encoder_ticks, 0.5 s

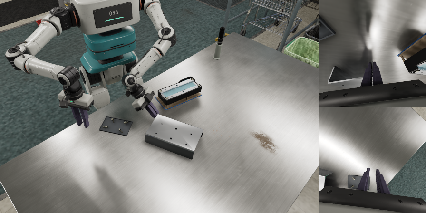R joints 79 52 -74 85 -97 96 -101, 520 -339 914, 0 0 -100, -74 -67 0, 22. L joints 77 -5 -111 69 48 -85 -60, 567 25 783, 53 36 -76, -55 83 1, 4. Torso joints 350. Base. Camera 1315 -435 1745, -61 37 -70, 51 86 1
2950,2643,1202,3010,940,3144,898,22,2928,1990,781,2828,2595,1082,1363,4,350,0,0,2048

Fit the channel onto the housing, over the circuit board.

2953,2644,1204,3010,942,3147,898,22,2933,1930,764,2806,2588,1122,1324,0,347,0,0,2048
